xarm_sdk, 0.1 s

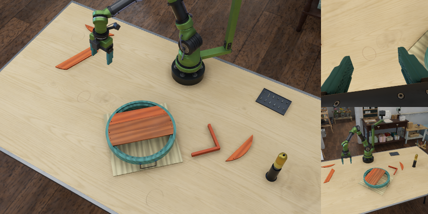R -35 -412 213, 4 -12 -99, 78 62 -4, 80. Camera 1132 -463 1468, -54 15 -83, 28 96 -1
arm.set_servo_cartesian([-35.0, -412.3, 213.5, -177.5, 6.5, 129.0])
arm.set_gripper_position(721)

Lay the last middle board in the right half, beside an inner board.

arm.set_servo_cartesian([-47.6, -412.4, 191.8, -179.3, 3.8, 121.4])
